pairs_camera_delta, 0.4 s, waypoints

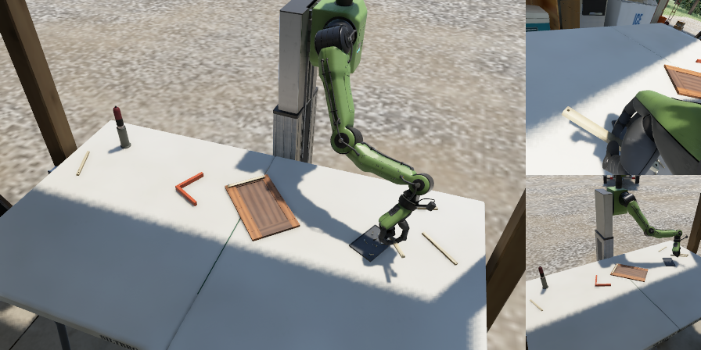R 433 228 1459, 19 89 42, -98 19 2, 1, tips 18 35 106, 19 57 108, 7 45 65, -10 42 57. Base. Camera 1197, -1 -76 -65

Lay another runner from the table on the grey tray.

position x=-63 y=+0 z=+33 rotation rx=+9.9 ry=-0.6 rz=+14.2 grip=-1 thumb thumb_x=+1 thumb_y=+3 thumb_z=-1 index index_x=+0 index_y=-3 index_z=-1 middle middle_x=+0 middle_y=+0 middle_z=+0 ring ring_x=+0 ring_y=+0 ring_z=+0 | base forward=+0 left=+0 turn_left=+0.0
